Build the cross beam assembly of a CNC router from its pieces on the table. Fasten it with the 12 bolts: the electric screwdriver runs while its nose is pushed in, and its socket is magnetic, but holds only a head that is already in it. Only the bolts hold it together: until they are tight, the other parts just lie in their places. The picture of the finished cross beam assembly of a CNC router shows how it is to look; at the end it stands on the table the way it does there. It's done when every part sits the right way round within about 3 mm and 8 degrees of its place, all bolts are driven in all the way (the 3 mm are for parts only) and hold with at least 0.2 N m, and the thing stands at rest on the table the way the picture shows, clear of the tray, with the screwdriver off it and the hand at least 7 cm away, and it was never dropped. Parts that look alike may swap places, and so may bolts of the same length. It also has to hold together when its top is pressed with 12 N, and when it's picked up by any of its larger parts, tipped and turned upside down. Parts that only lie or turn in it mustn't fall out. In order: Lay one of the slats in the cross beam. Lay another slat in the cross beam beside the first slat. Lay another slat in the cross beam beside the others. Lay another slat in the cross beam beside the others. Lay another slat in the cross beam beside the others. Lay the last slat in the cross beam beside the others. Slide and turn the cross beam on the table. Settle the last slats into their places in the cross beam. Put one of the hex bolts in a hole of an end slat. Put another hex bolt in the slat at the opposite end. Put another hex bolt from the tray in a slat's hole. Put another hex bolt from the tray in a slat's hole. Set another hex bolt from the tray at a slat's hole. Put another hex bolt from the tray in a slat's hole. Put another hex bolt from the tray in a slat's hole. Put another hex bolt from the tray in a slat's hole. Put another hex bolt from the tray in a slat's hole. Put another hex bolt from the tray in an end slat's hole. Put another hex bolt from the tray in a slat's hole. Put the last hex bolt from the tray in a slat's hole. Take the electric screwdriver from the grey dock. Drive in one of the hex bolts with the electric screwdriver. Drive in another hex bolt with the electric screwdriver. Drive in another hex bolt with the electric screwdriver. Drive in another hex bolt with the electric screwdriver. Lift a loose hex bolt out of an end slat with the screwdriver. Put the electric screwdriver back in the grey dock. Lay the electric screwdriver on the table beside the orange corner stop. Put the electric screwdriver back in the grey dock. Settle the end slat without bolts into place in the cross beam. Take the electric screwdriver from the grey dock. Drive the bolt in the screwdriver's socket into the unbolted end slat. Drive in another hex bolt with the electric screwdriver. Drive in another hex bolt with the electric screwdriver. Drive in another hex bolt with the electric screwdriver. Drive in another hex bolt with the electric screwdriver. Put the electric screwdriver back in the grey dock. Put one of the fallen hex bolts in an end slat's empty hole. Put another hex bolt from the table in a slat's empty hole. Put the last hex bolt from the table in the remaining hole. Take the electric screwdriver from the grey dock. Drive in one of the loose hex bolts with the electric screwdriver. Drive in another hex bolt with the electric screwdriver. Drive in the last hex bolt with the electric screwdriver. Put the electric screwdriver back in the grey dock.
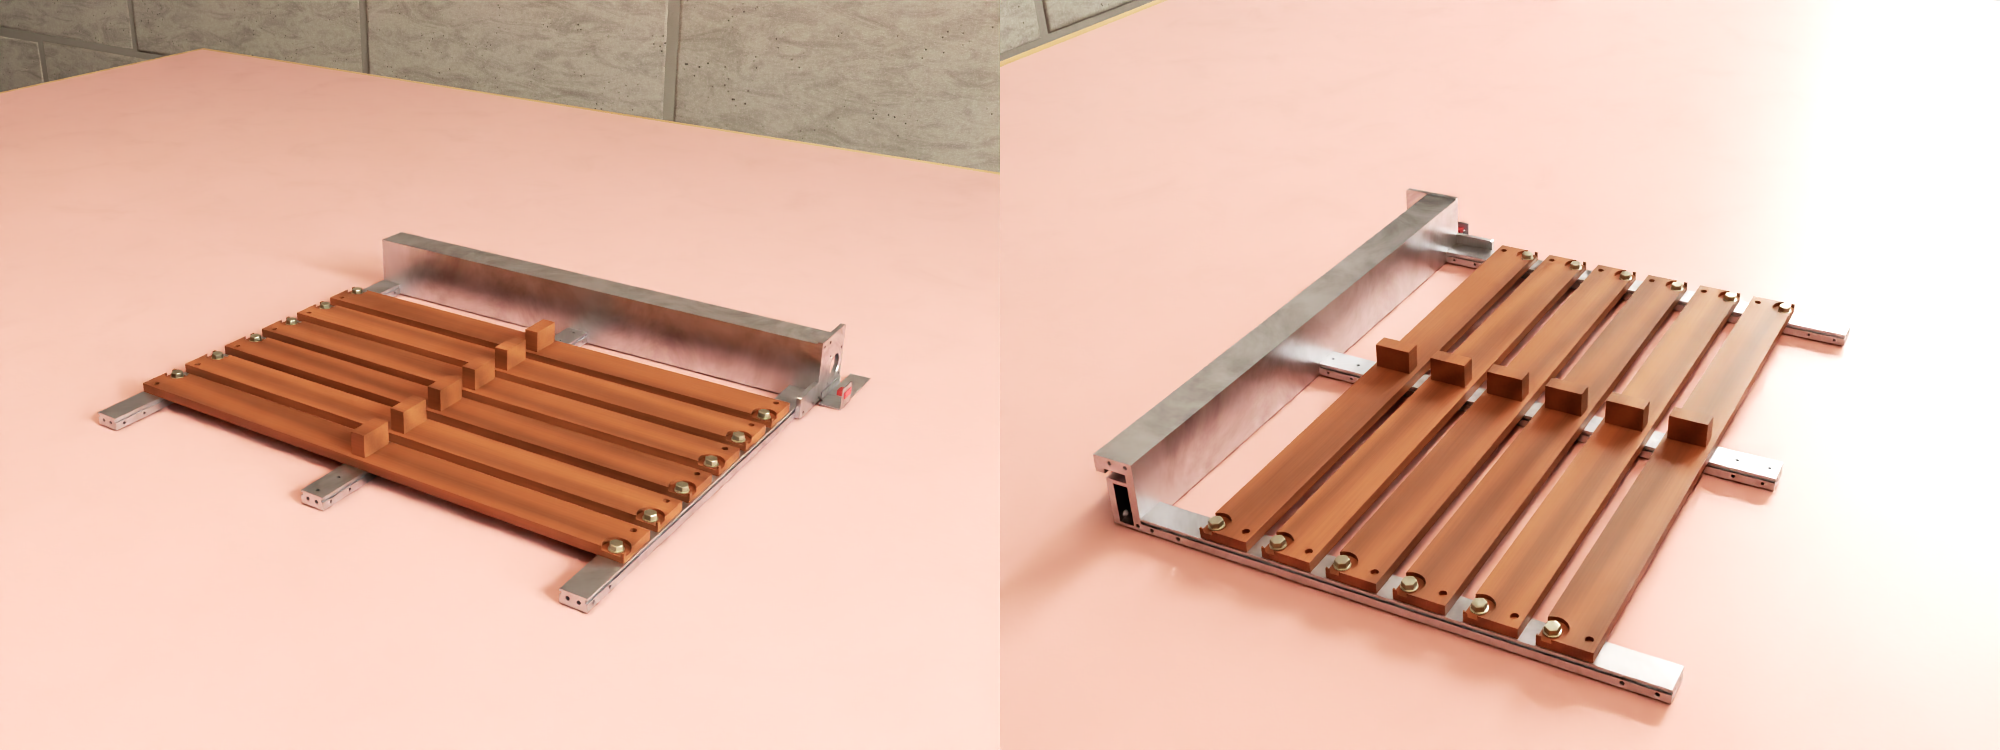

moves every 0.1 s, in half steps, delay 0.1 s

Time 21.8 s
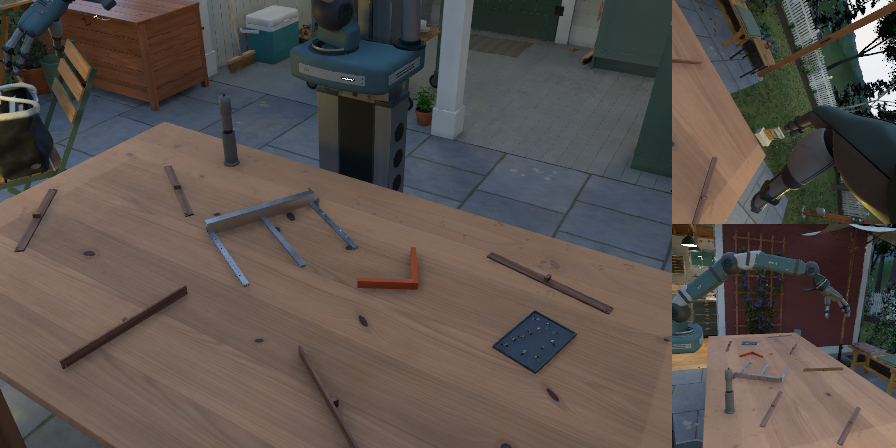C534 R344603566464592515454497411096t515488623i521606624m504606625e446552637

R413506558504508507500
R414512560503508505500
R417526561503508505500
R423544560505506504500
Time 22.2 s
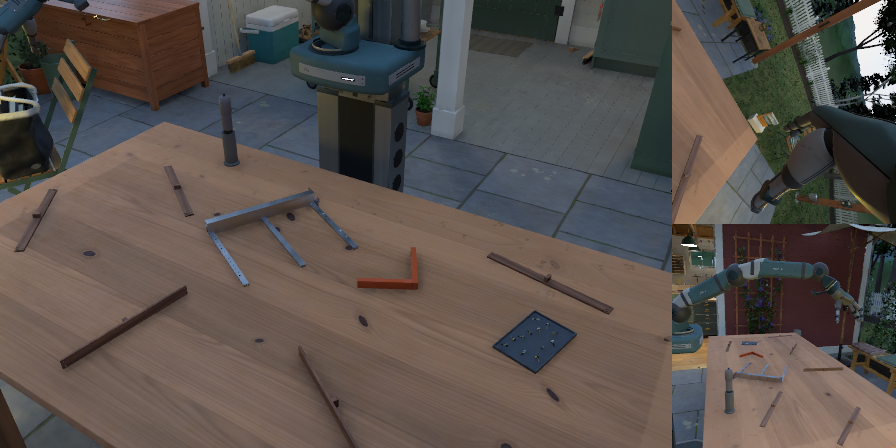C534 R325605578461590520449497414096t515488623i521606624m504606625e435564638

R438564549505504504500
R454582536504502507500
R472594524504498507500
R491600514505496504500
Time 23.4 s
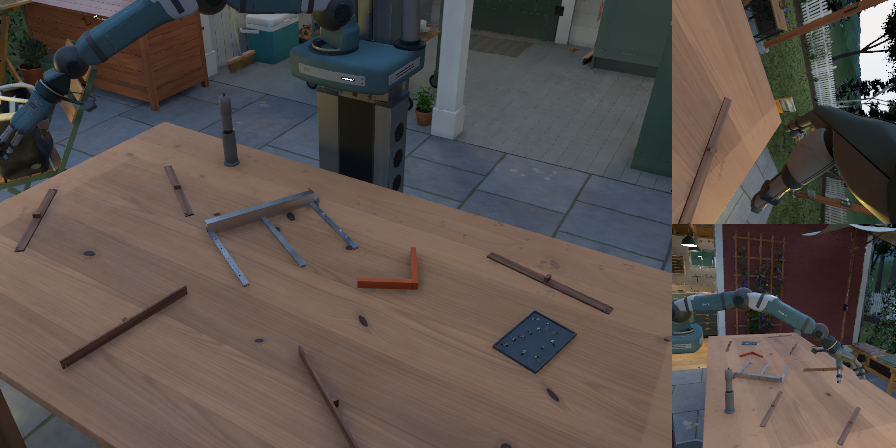C534 R313666589454585526451500413096t515488623i521606624m504606625e423588639

R502600499
R502592499
R502580499
R502566499
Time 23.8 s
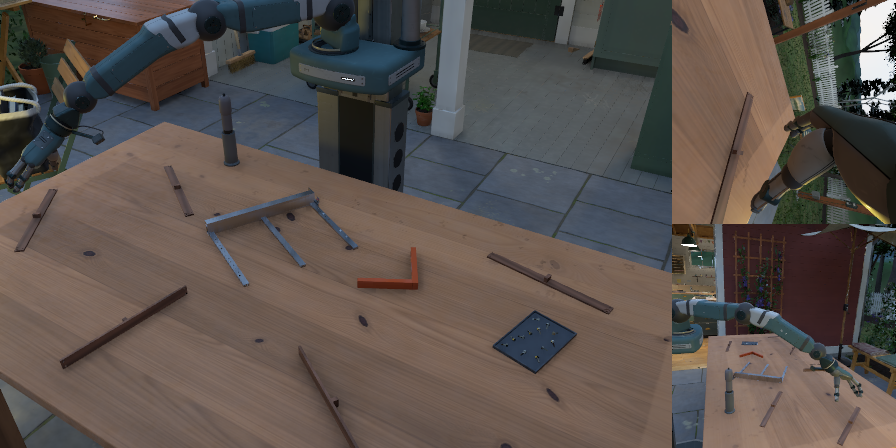C534 R313687589455585526451500413096t515488623i521606624m504606625e421604638

R500552500
R500540500
R500526500
hold
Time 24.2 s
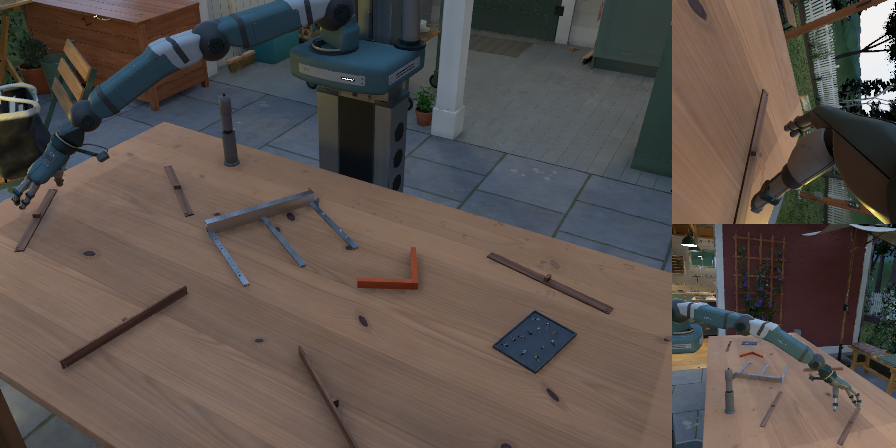C534 R313697589455585526451500413096t515488623i521606624m504606625e422617638

hold
hold
hold
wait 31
R500494500
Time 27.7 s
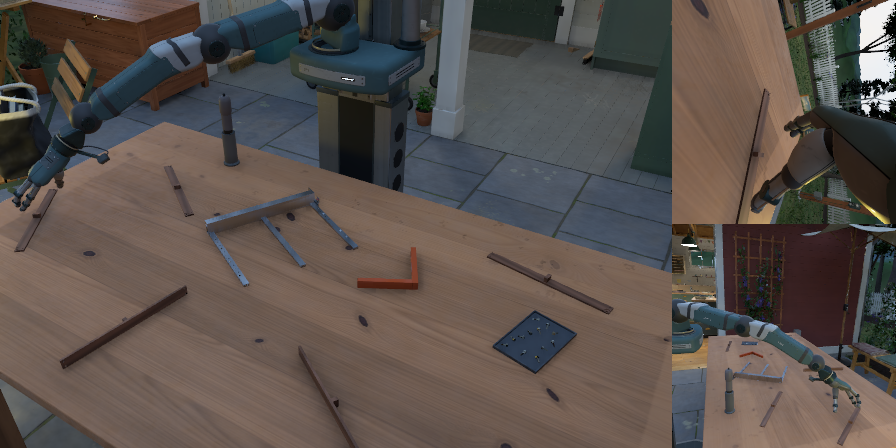C534 R313698589454585526451500413096t515488623i521606624m504606625e422619639

R502474499
R507456487500498500500
R519448463500494500500
R532456437500490500500
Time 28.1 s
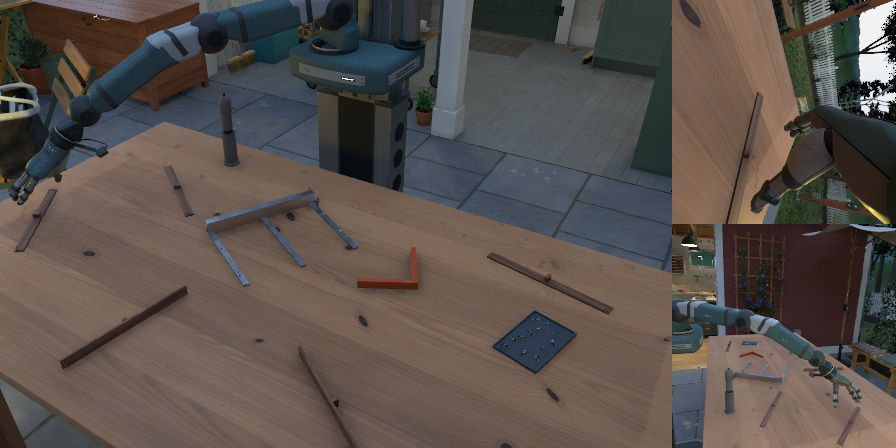C534 R314691587454585525452500412096t515488623i521606624m504606625e422612638

R541472421500488500500
R547490414500486500500
R552498411500486500500
R559500411500486500500
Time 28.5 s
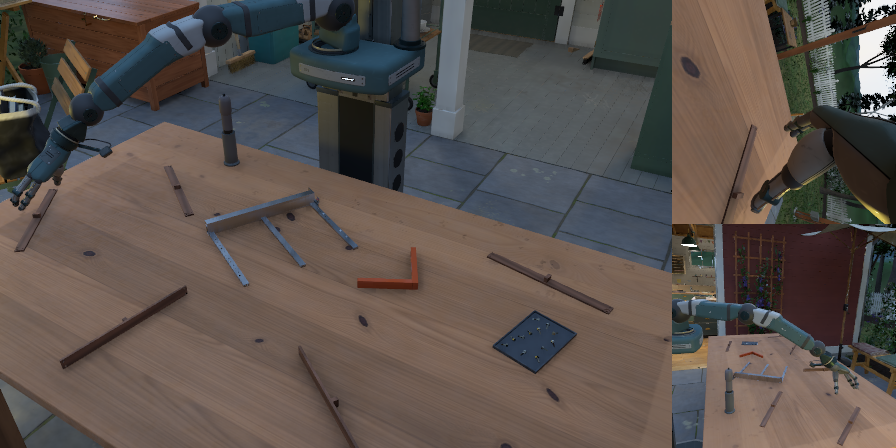C534 R324686567451585520462499407096t515488623i521606624m504606625e426606629

R563500414500484500500
R565498415500484500500
R568500416500486500500
R572498418499486498500
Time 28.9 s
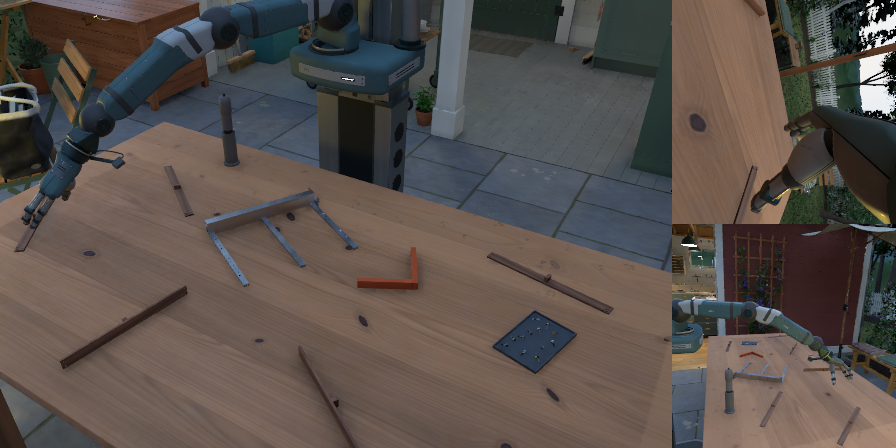C534 R336686551449585515472499404096t515488623i521606624m504606625e431604623

R575496423500486500500
R574496426500484500500
R577500427500486500500
R579502428500486500500
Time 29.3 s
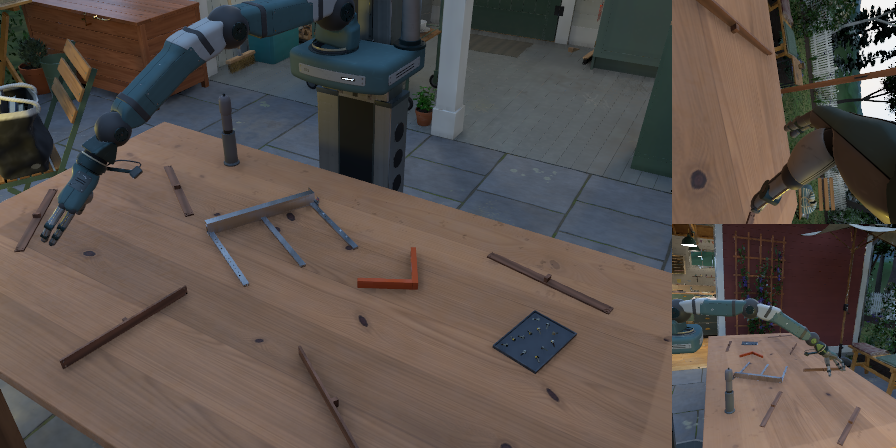C534 R352685535448585509482500402096t515488623i521606624m504606625e437602616

R583502430500484500500
R585500434500484500500
R585498434500486500500
R587500435499486498500
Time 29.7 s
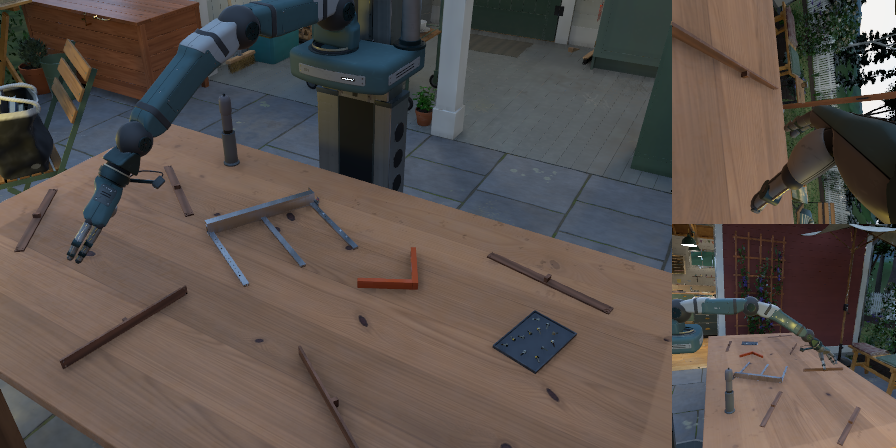C534 R370686520447585503494500400096t515488623i521606624m504606625e444600610

R589500438500486500500
R590502443500484500500
R590502447500486500500
R592504448500486500500
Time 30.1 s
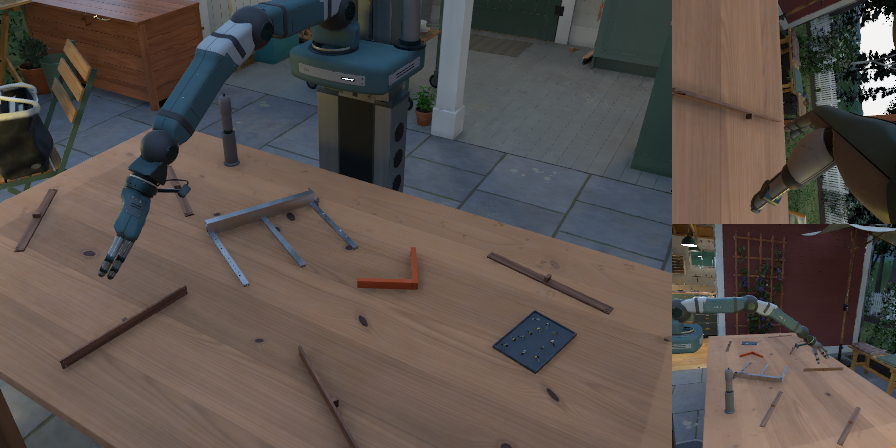C534 R389686507447585497505500400096t515488623i521606624m504606625e452599604

R593504450500486500500
R593502452502486499500
R596500455500484500500
R599502456500484500500
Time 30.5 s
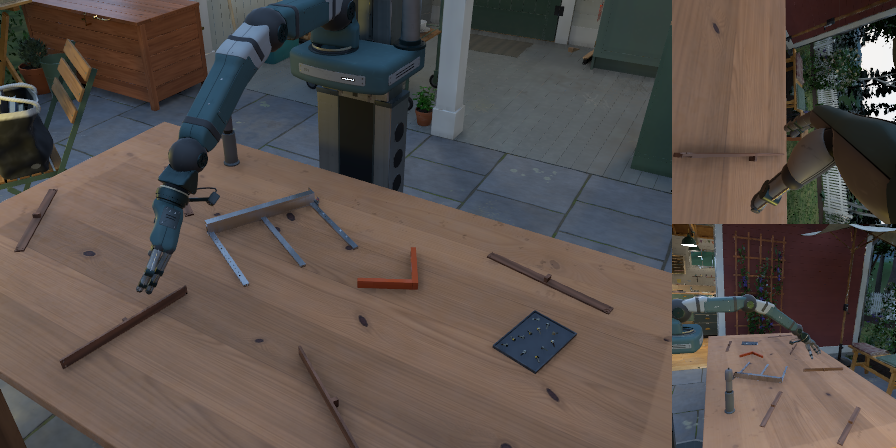C534 R408686496448585491516500401096t515488623i521606624m504606625e460599599

R599502460500486500500
R601502464500486500500
R602498466500486500500
R604498469500484500500
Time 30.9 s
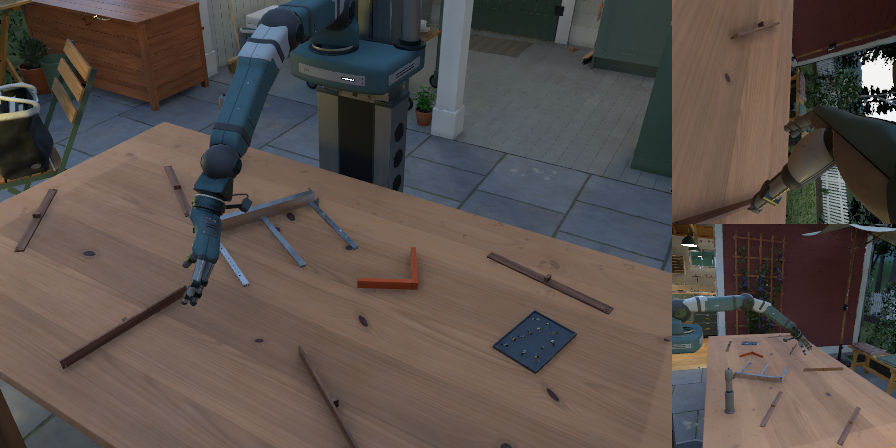C534 R430687487449585485528500404096t515488623i521606624m504606625e469598596

R603500472500484500500
R604502474500486500500
R604500478499486498500
R603500481500486500500
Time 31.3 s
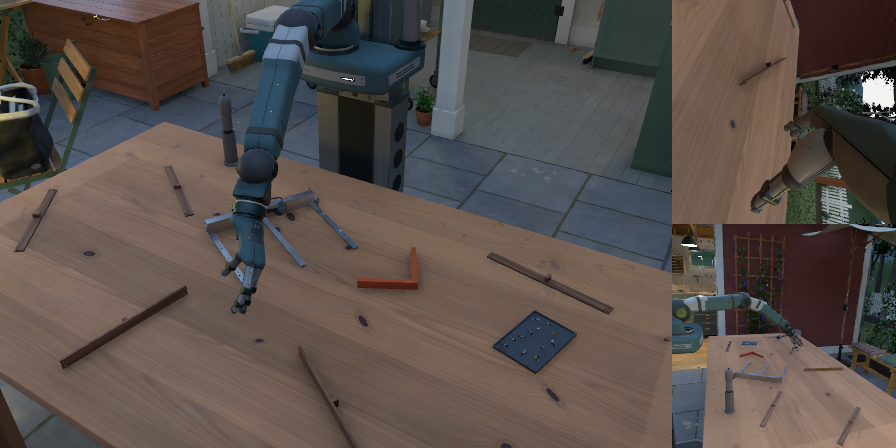C534 R455687481452585479540500408096t515488623i521606624m504606625e481597592

R604498483500484500500
R605500484500484500500
R605498489500486500500
R605498493500486500500
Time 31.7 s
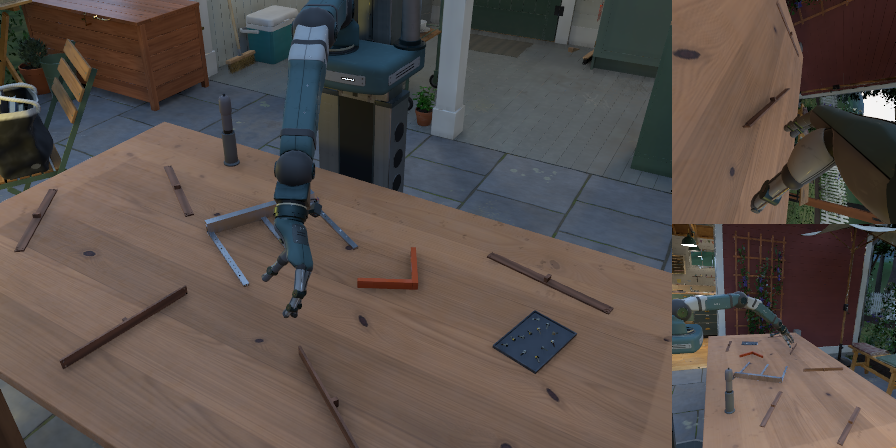C534 R475687477454585474549500413096t515488623i521606624m504606625e488597591

R607498497500486500500
R610500502500484500500
R608500506500484500500
R607498508500486500500
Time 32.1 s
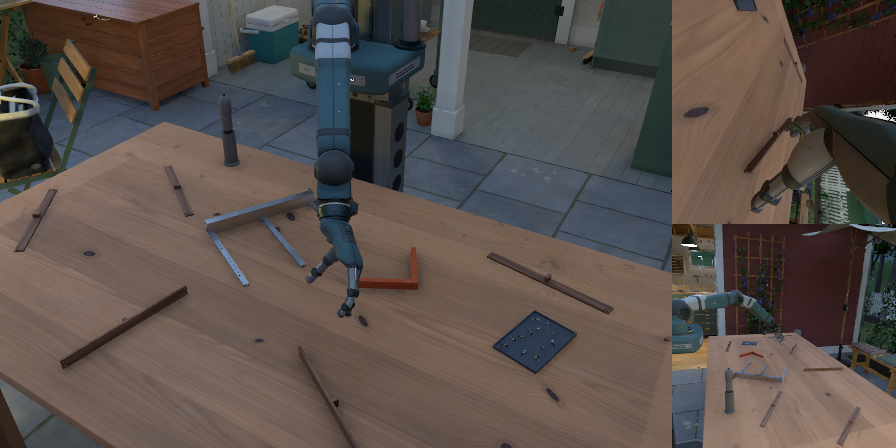C534 R498687477457585469559500419096t515488623i521606624m504606625e498596591

R606498511499486498500
R607500513500486500500
R608502515500484500500
R606504516500484500500
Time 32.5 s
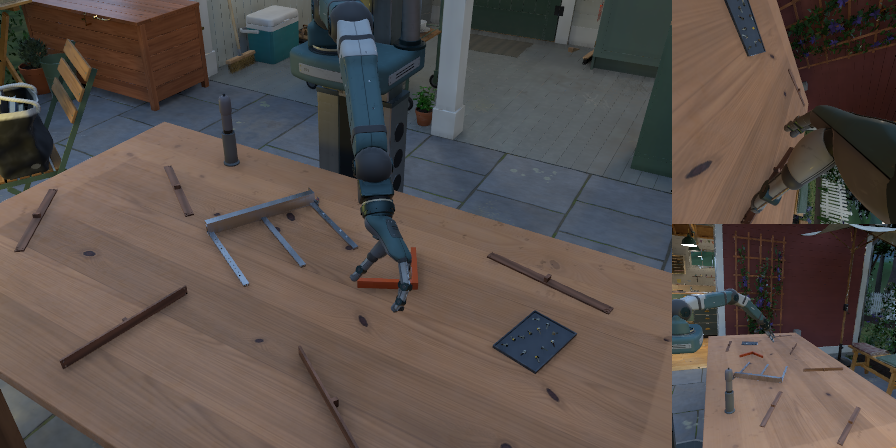C534 R521686479461585464568500426096t515488623i521606624m504606625e508594592

R605504518500486500500
R603502522502486499500
R603498526500484500500
R601496532500484500500
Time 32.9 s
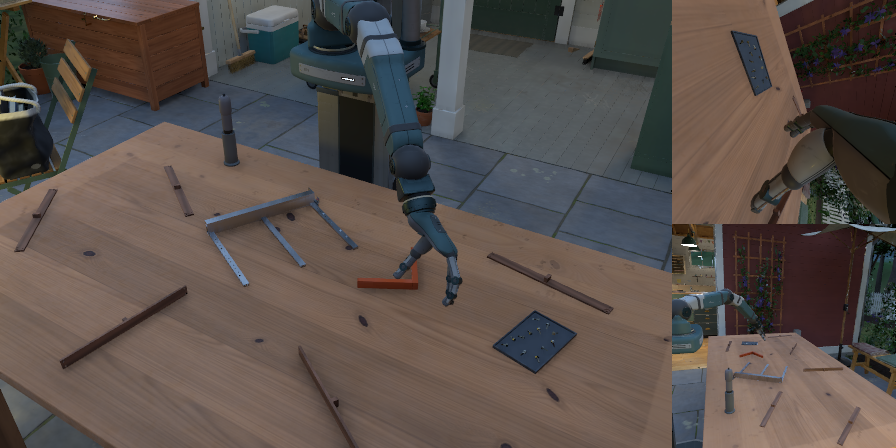C534 R543687483466585460576500434096t515488623i521606624m504606625e518595593

R599498535500486500500
R597502536500486500500
R598502538500484500500
R601500543500484500500
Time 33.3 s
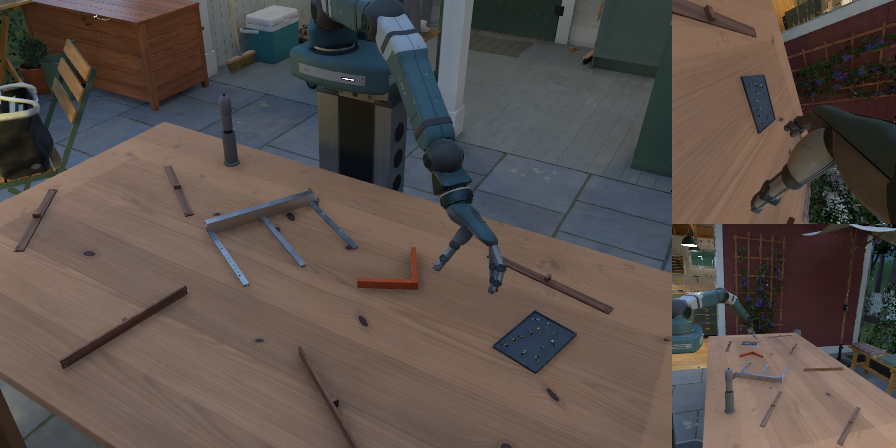C534 R567687491471585456584500445096t515488623i521606624m504606625e529593597

R598500547500484500500
R595500549500486500500
R593500550499486498500
R586506549500486500500
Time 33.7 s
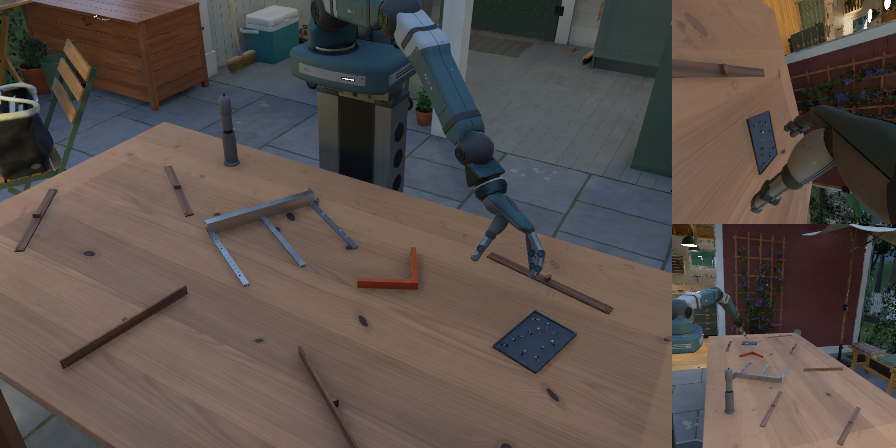C534 R585687500476585453589500454096t515488623i521606624m504606625e536593600

R571522543500488500500
R552538533500492500500
R530548518500496500500
R515544508500498500500
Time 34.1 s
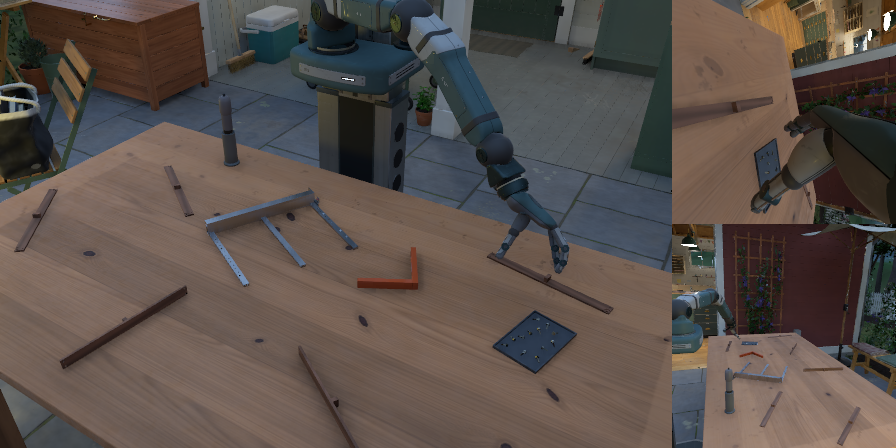C534 R599694508480585451592500461096t515488623i521606624m504606625e543598604

R506526503
hold
hold
hold
hold
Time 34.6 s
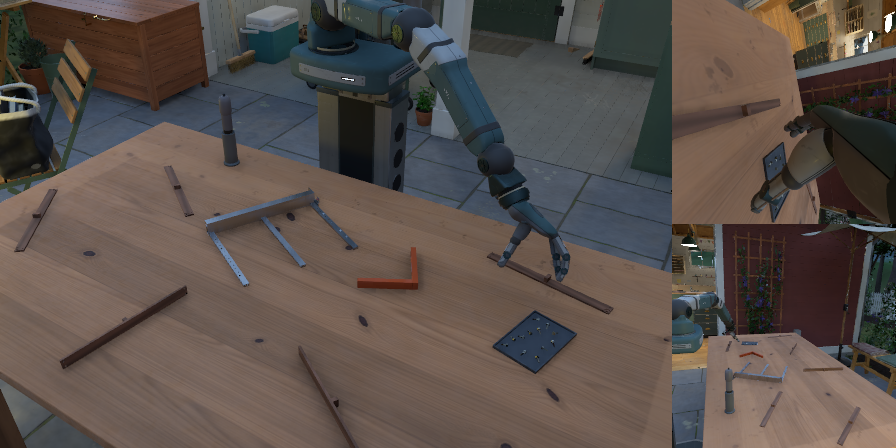C534 R600698509480585451592500462096t515488623i521606624m504606625e544601604

B498500500
B491500500
B479500500
B466500500
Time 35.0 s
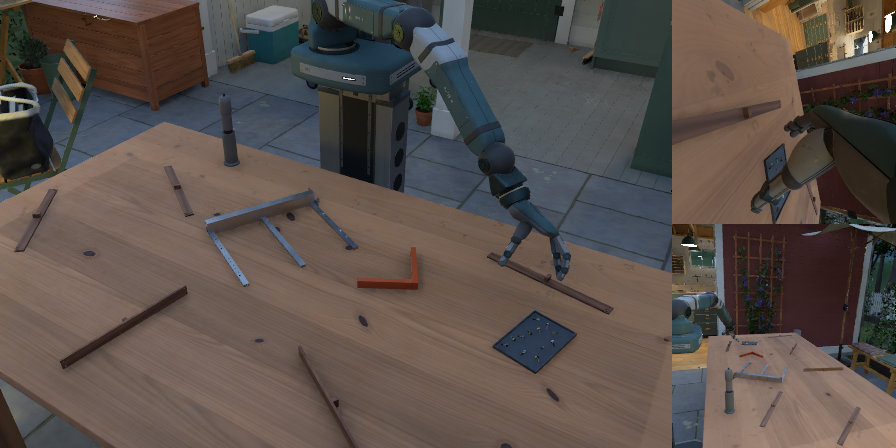C534 R601698510480585451592500462096t515488623i521606624m504606625e545601605

B454500500
B446500500
B440500500
B438500500
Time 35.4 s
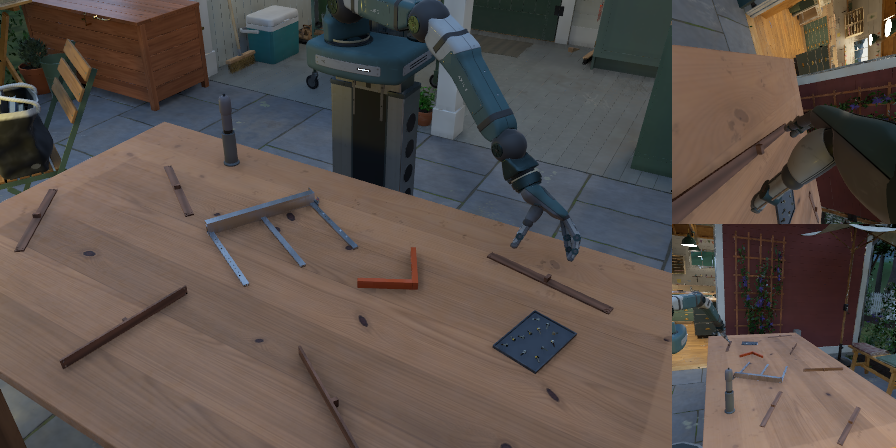C534 R613698528480585451592500462096t515488623i521606624m504606625e555601621

B439500500
B443500500
B449500500
B459500500
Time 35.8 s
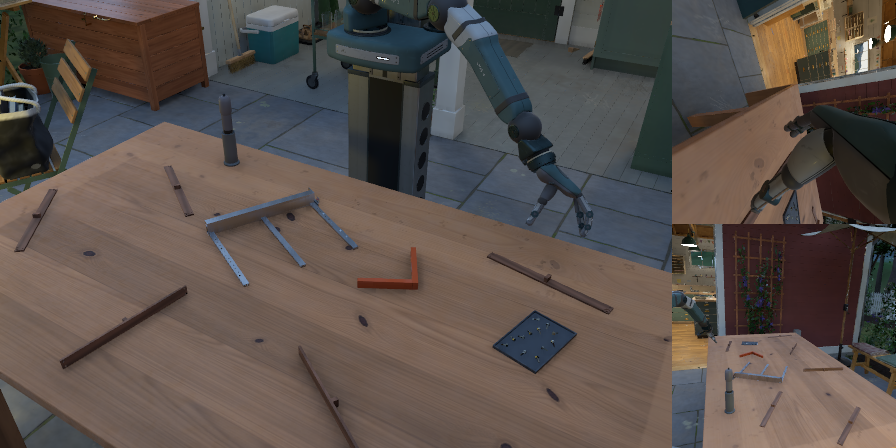C534 R627698550480585451592500462096t515488623i521606624m504606625e569601643

B471500500
B485500500
B496500498
R492502493 B503500493
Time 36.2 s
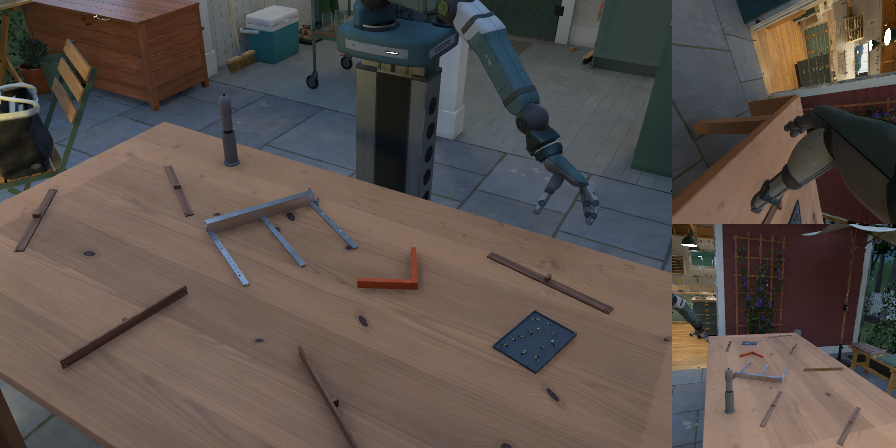C534 R633698559480585451592500462096t515488623i521606624m504606625e576601654

R481500490500504500500 B507500485
R469500485500506500500 B510500478
R460500481500506500500 B512500470
R458500482500506500500 B515499463
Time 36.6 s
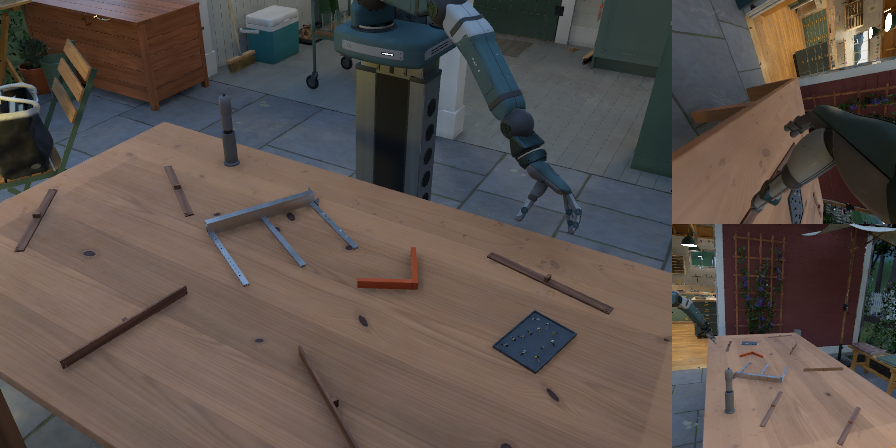C534 R617698550476585453589500455096t515488623i521606624m504606625e570601650

R457498483500508500500 B518499456
R456500485500506500500 B521499450
R459500488500506500500 B523499445
R463500490500506500500 B525499439
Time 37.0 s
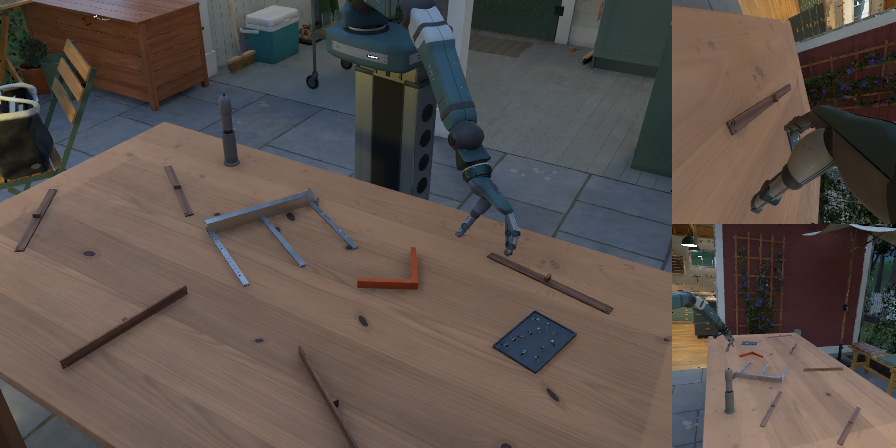C534 R575698531467585458579500439096t515488623i521606624m504606625e549600639

R462500493500506500500 B527498433
R461500496500506500500 B529498428
R467498497500504500500 B531498427
R478498501500504500500 B532498424
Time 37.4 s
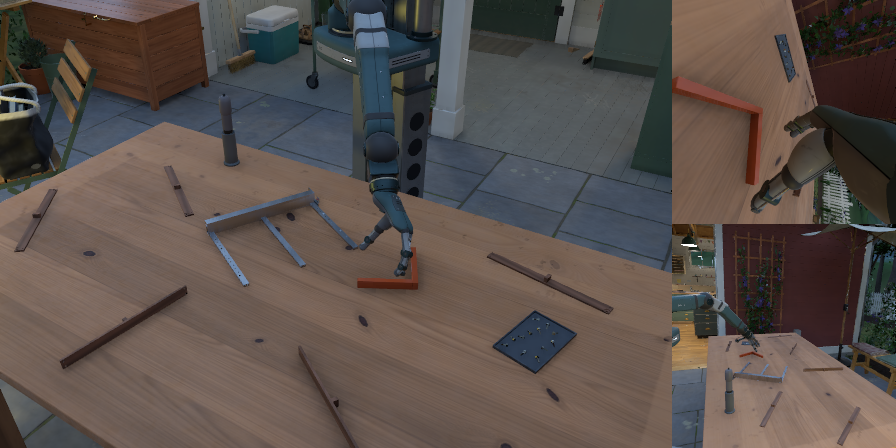C534 R516698519458585468561500421096t515488623i521606624m504606625e518600629

R478498501 B533497420
R477500503500502500500 B533497418
R484500504500502500500 B534497419
B534497419
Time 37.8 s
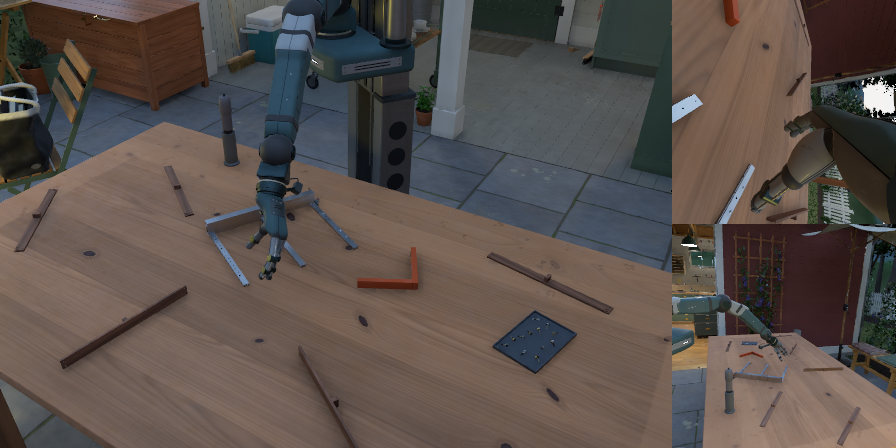C534 R449698521451585480538500407096t515488623i521606624m504606625e481599627

B534497418
B533497419
R501498502 B533497421
R506498499 B532497424
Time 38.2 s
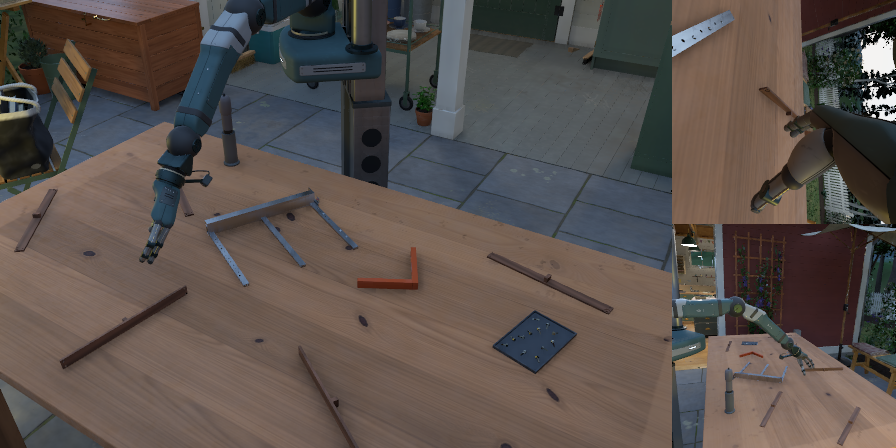C534 R388698539448585493513500401096t515488623i521606624m504606625e445599633

R511498494500498500500 B531498427
R516500491 B528498432
R520498487498496501500 B527498435
R517498486 B525498439
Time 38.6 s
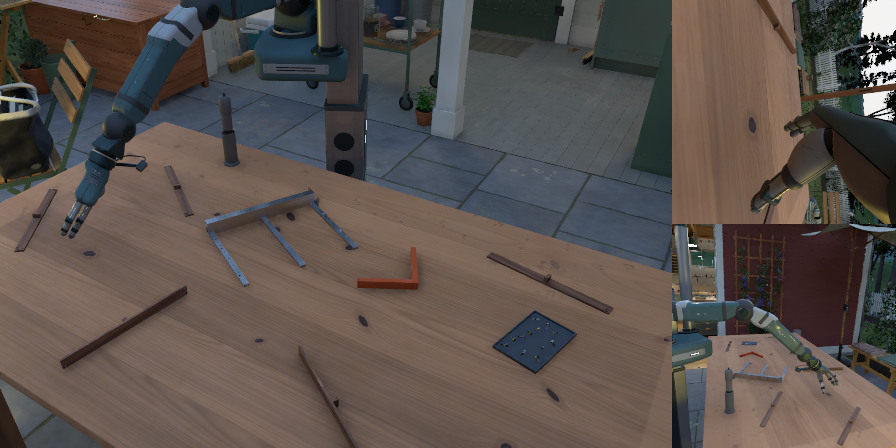C534 R342698565448585504492500400096t515488623i521606624m504606625e416599646

R518500483500496500500 B522498446
R524500478500494500500 B520498452
R529498473500494500500 B518499458
R526498472500494500500 B514499465
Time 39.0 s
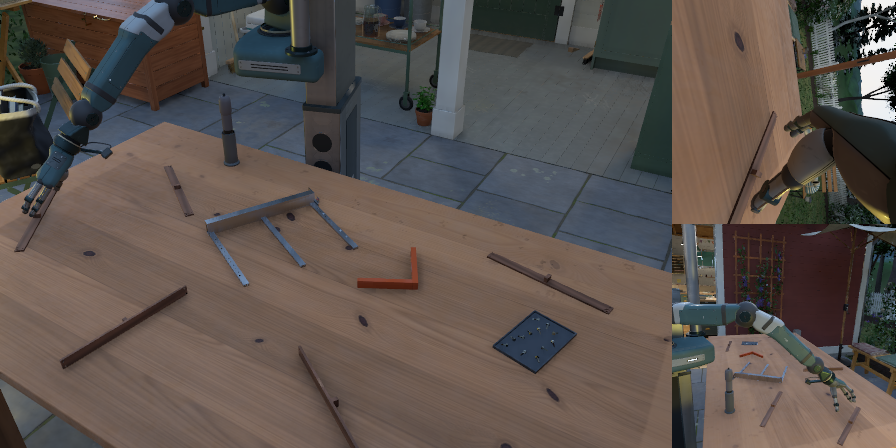C534 R314698587448585511480500402096t515488623i521606624m504606625e398600658

R527500470500494500500 B511499471
R527498470500494500500 B509499477
R526500468500494500500 B506499485
R528500467500494500500
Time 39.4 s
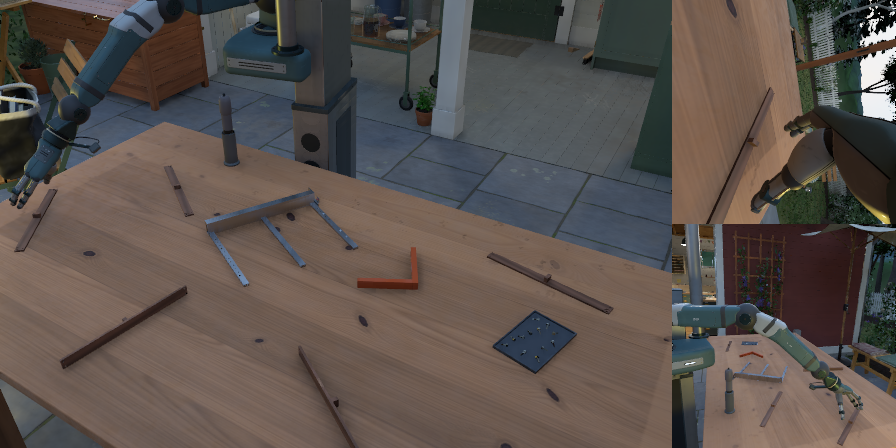C534 R305698594449585512477500403096t515488623i521606624m504606625e390600664

R531498465500494500500
R525498471500494500500
R512500484
R505500493
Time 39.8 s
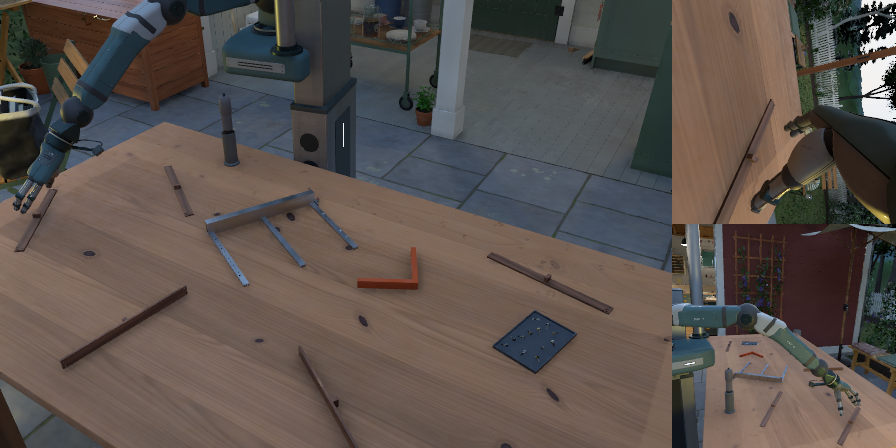C534 R310698588448585510480500402096t515488623i521606624m504606625e392601662

hold
R504498498
R502500499
R501500497
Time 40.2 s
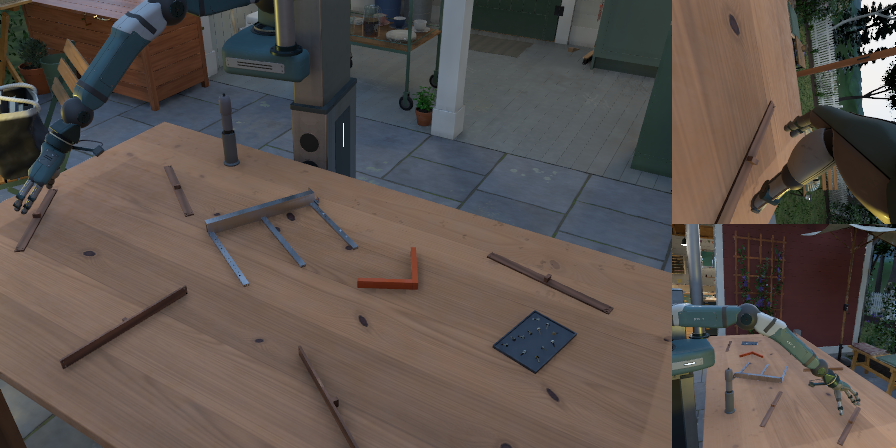C534 R310698588448585510480500402096t515488623i521606624m504606625e392601661

hold
B500500500
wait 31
Rt500503501i499496501m500498500
Rt501520502i496481504m500481499
Rt504545488i496461504m500456485
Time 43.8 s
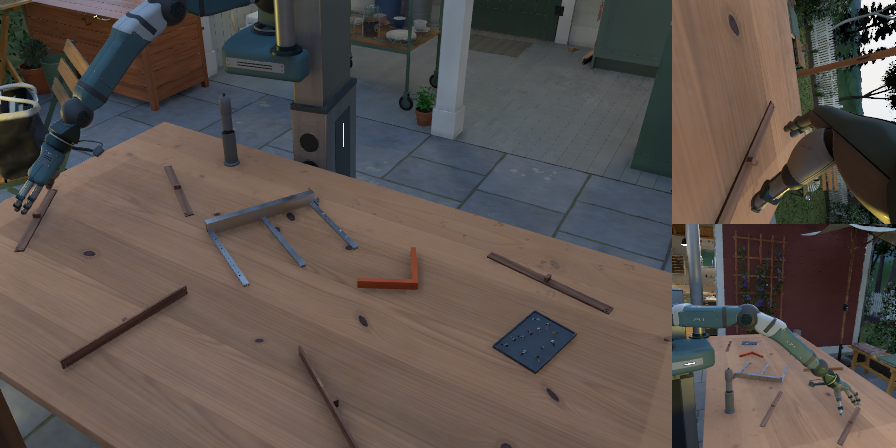C534 R310698587449585510480500402096t515490624i520603625m504604625e392601661

Rt505550463i498452499m501445462
Rt504534458i499465497m502460457
Rt502512470i500483497m502483469
Rt501501488i500495499m501496487
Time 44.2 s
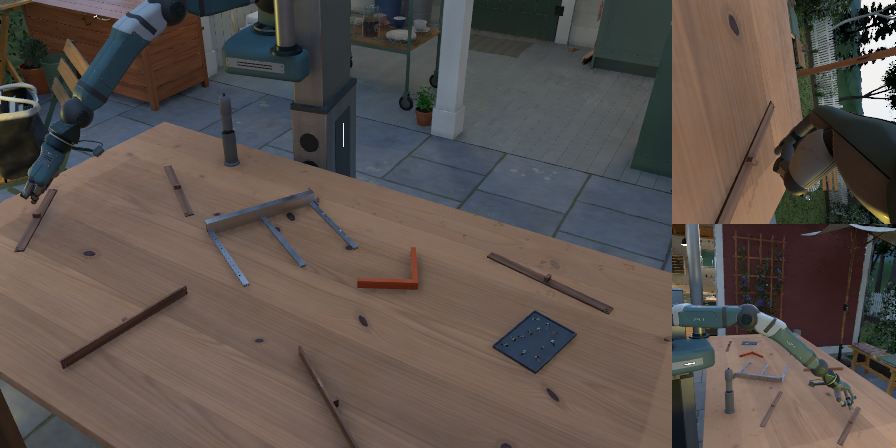C534 R310698587449585510480500402000t520544589i517554626m505545585e392601661

Rt500500495i501495499m500499493
Rt500500497
Rm500500497
R497500506496504497500i500499500
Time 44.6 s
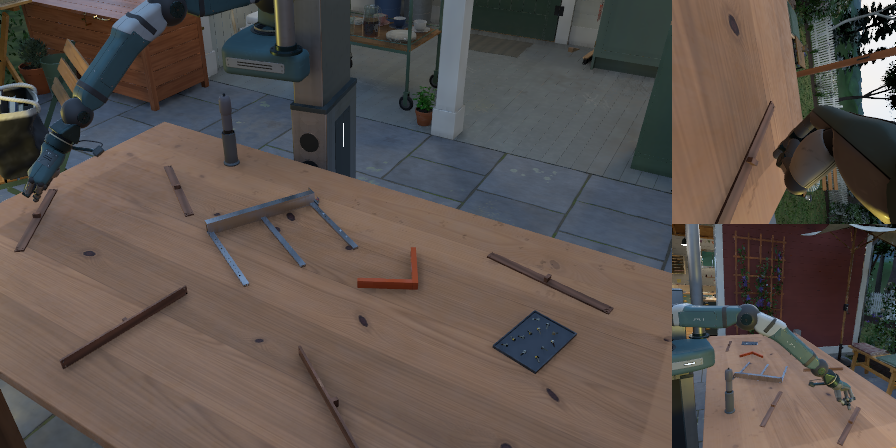C534 R310698587449585510480500402000t521544581i518548625m506544575e392601661

R487502518491514491500
R482504526488522486500
R483506527485526485500
R483504527484526483500
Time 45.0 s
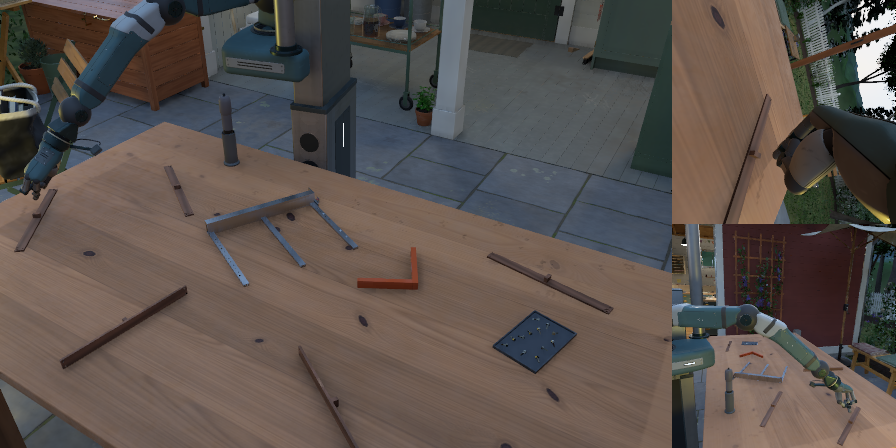C534 R308699591456589510469495405000t521544581i518547624m506544575e391601663

R484504525484526483500
R485504522483526484500
R486504524483526484500
R486504525483526484500
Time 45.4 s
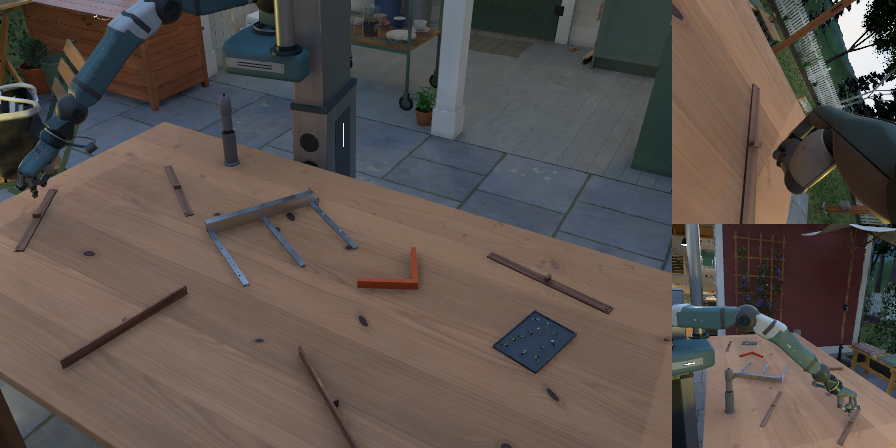C534 R305700596469595506449489415000t521544581i518547624m506544575e389601665

R486506524483526486500
R484506525483526486500
R485506526483528484500
R485506531483528486500
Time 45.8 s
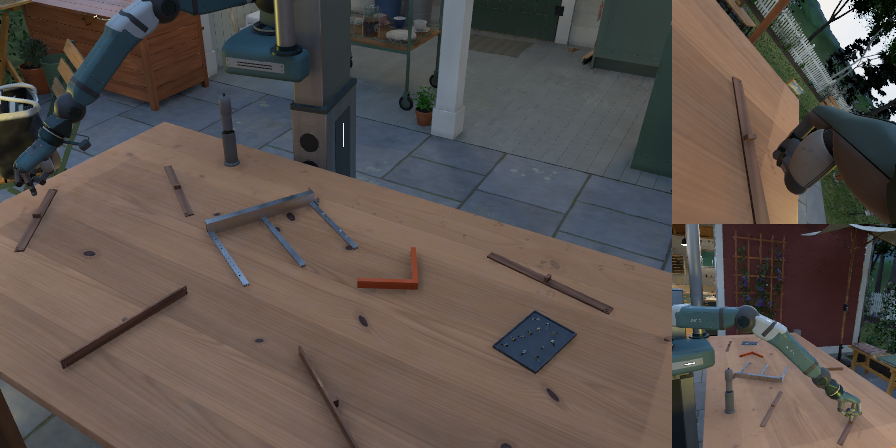C534 R302702602482598497429485431000t521544581i518547624m506544575e386601669

R482508539484526488500
R478510548488522491500
R475516559495516496500
R478524557499510498500
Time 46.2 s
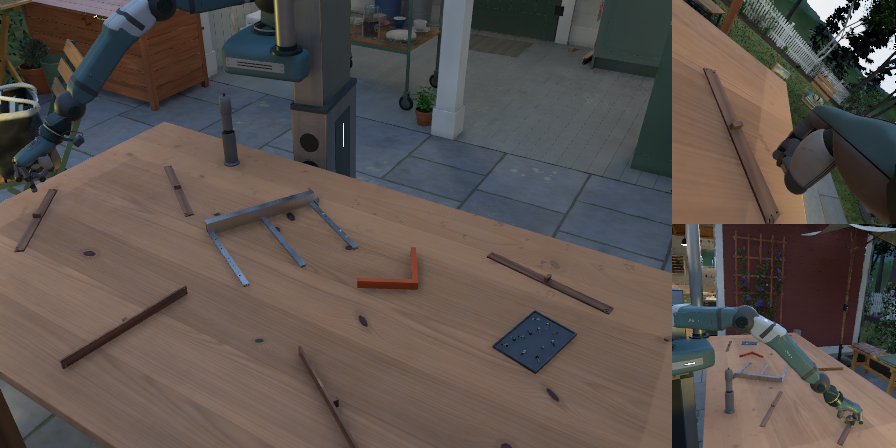C534 R298704610487599492419485444000t521544581i518547624m506544575e384601672

R487538539500506500500
R497542520
R509532509
R514516506
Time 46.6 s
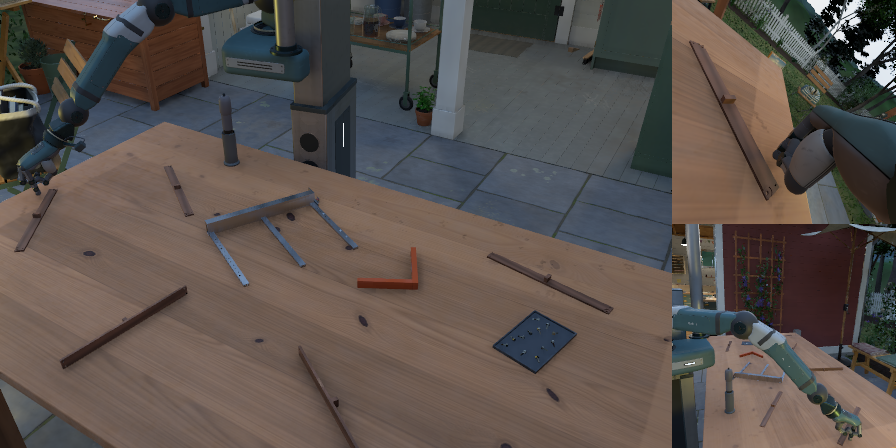C534 R297711617488599492416485447000t521544581i518547624m506544575e381605675

R511504503
R514500501500498500500
R531500504
R546498505500496500500
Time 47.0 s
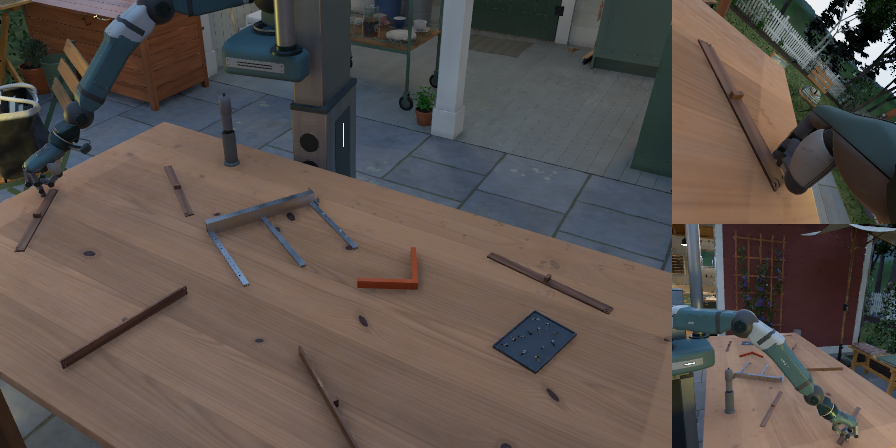C534 R300712617487599492417485447000t521544581i518547624m506544575e382604674

R552500504500496500500
R550500500500496500500
R549500499502496499500
R548500497502494499500
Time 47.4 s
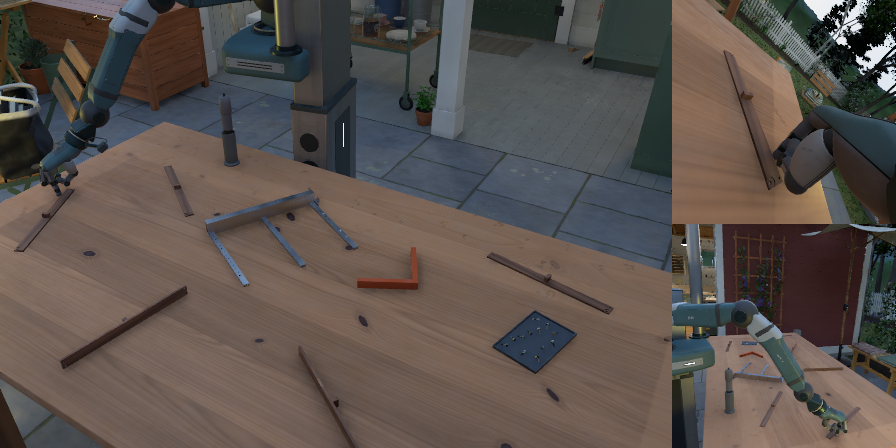C534 R311712618487599491419484444000t521544581i518547624m506544575e384596673

R548498492500494500500
R548500492500494500500
R549500490499494498500
R550502487501494497500
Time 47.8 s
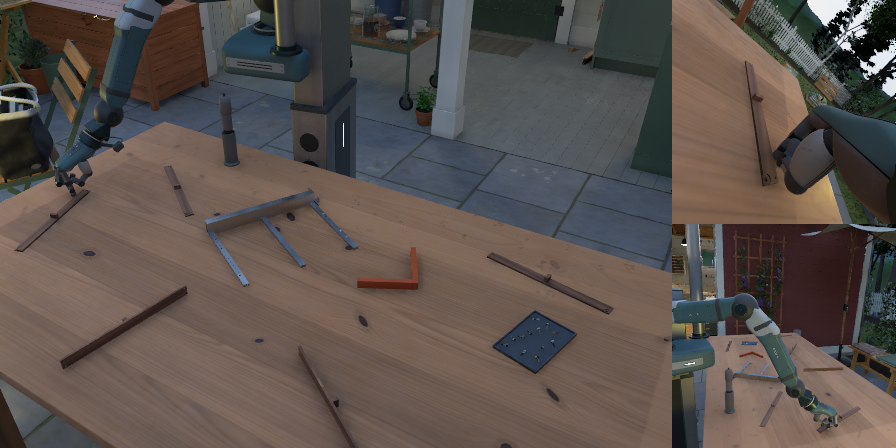C534 R321712617487599491421484440000t521544581i518547624m506544575e386591671

R549500485500492500500
R550500482500492500500
R549500481499492498500
R546500480500492500500
